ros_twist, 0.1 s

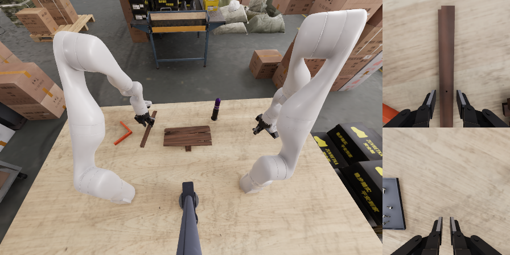R 350 -454 76, 8 1 -100, -40 91 -3, 14. L 482 250 39, 0 0 -100, -22 -98 0, 38. Camera -89 -5 814, 56 -4 -83, -7 -100 0

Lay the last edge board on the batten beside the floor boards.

right_twist: {linear: {x: 0.017, y: -0.230, z: -0.009}, angular: {x: 0.05, y: 0.03, z: -0.57}}
right_gripper: {position: 0.014}
left_twist: {linear: {x: 0.000, y: 0.000, z: 0.000}, angular: {x: 0.00, y: 0.00, z: 0.00}}
left_gripper: {position: 0.038}
